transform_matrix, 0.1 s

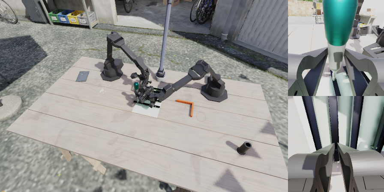R 196 -92 792, 0 -1 -100, 100 0 0, 5. L 346 -106 901, -31 -91 -26, -95 32 0, 29. Camera 1066 196 1683, -64 -22 -73, -29 96 -3
right matrix: 0.001 1.000 0.000 0.196 1.000 -0.001 -0.007 -0.092 -0.007 0.000 -1.000 0.792; gripper: 0.005
left matrix: -0.082 -0.947 -0.311 0.346 -0.243 0.322 -0.915 -0.106 0.967 0.001 -0.257 0.901; gripper: 0.029

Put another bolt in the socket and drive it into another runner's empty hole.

right matrix: 0.001 1.000 0.000 0.196 1.000 -0.001 -0.006 -0.092 -0.006 0.000 -1.000 0.792; gripper: 0.006
left matrix: -0.077 -0.952 -0.295 0.346 -0.245 0.305 -0.920 -0.106 0.966 0.002 -0.257 0.902; gripper: 0.019
